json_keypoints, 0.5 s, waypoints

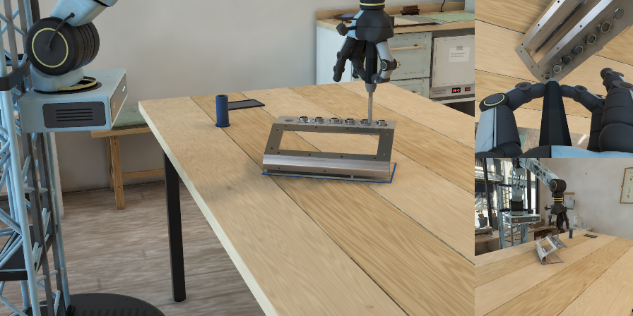R 800 14 223, 0 5 -100, -42 90 4, 21, tips 0 -26 158, 30 95 177, 0 19 160, -30 95 176. Camera 408 -1680 579, 3 95 -31, 100 -4 -3
{"arm": {"points": [799.4, 8.7, 342.7, 808.6, -4.2, 221.9, 791.0, 33.2, 223.7], "thumb": [0.0, -25.9, 157.6], "index": [30.3, 94.9, 176.5], "middle": [0.0, 18.8, 160.0], "ring": [-30.3, 94.6, 176.3]}}

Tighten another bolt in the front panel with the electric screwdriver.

{"arm": {"points": [799.5, 9.9, 343.0, 805.7, 2.5, 222.6, 794.1, 27.0, 223.6], "thumb": [0.0, -13.0, 150.9], "index": [30.3, 95.2, 176.4], "middle": [0.0, -0.4, 149.8], "ring": [-30.3, 94.6, 175.9]}}
